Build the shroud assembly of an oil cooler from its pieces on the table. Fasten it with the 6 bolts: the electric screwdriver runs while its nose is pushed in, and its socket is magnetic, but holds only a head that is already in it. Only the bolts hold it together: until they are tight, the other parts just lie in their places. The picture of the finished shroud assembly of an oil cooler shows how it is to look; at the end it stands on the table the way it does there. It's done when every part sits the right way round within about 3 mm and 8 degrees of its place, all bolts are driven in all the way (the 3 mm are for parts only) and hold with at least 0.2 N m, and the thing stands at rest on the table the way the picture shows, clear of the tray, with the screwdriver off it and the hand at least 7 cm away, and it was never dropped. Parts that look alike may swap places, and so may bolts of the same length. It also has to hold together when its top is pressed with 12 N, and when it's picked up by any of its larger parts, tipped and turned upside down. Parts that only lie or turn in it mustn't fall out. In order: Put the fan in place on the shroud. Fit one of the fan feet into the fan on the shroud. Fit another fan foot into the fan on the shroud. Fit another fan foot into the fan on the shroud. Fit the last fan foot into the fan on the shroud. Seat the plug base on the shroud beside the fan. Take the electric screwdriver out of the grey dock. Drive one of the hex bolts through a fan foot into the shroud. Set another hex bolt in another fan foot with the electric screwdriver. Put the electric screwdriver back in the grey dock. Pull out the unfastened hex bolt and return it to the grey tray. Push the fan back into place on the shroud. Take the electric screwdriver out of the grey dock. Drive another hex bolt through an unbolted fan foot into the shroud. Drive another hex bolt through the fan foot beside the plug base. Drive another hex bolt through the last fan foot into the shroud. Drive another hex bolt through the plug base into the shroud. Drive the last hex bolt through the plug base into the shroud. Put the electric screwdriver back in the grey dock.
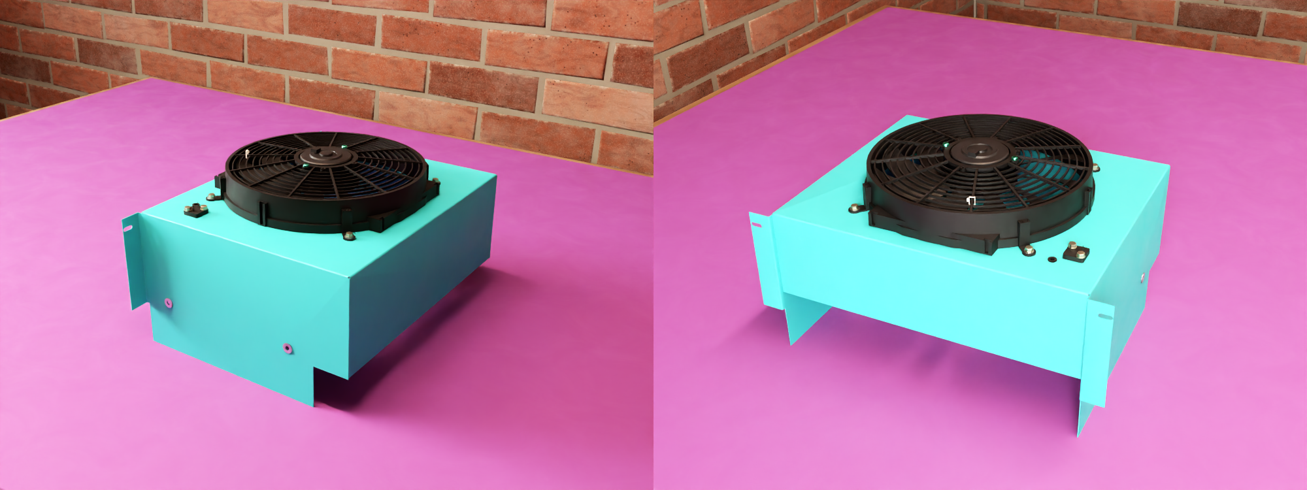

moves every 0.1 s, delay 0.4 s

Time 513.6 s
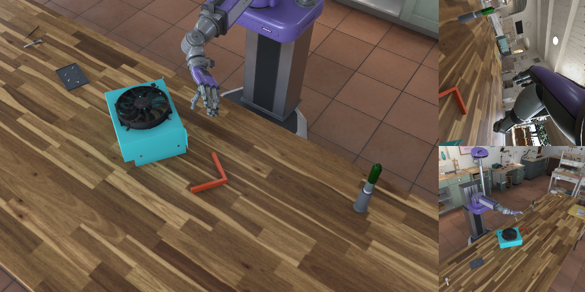C550 R489770511479572434565460435093t515490622i521603619m504605623r487606620l472601598e491742583

R549496478493500502500
R549496479493500503500
R549496480494500503500
R548496480494500503500
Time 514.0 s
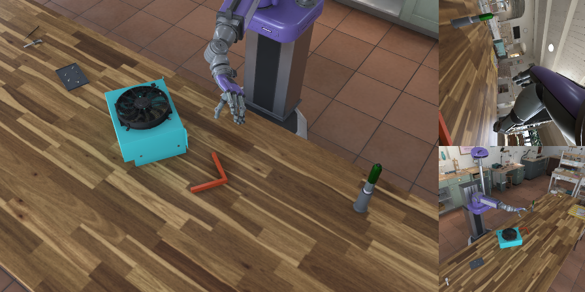C550 R509769500478566428567457440093t515490622i521603619m504605623r487606620l472601598e507744575

R549497480494501503500
R550497480495501504500
R550497480495501504500
R551497480495501504500
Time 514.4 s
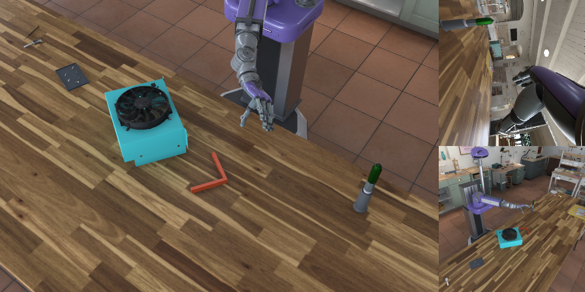C550 R529768491475559423569455443093t515490622i521603619m504605623r487606620l472601598e524746569

R552498481495501504500
R551499482496501504500
R551499483496501504500
R550499484496502504500
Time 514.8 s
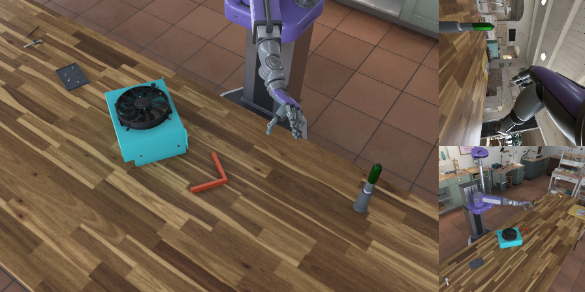C550 R551767481470552420570455445093t515490622i521603619m504605623r487606620l472601598e543748561

R552499484495502505500
R552501484496502505500
R551505484496503505500
R552508485497503505500
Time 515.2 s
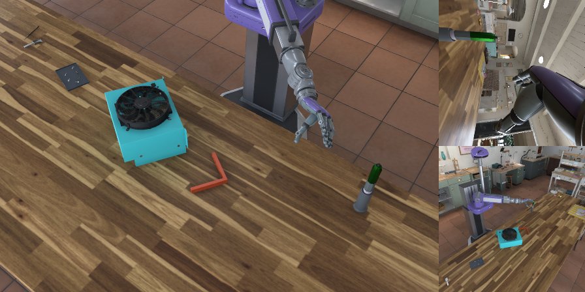C550 R572767473465545418571456445093t515490622i521603619m504605623r487606620l472601598e562751554

R551512488498503506500
R549516491499504507500
R546524494500505509500
R542533498501505513500
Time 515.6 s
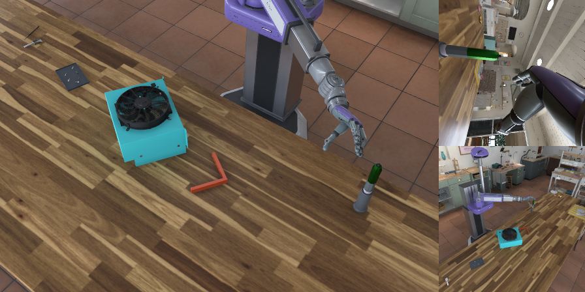C550 R594770466458538418572459444093t515490622i521603619m504605623r487606620l472601598e584755546

R535539503503504516500
R528543507504504518500
R520542508504505518500
R514539507504506518500
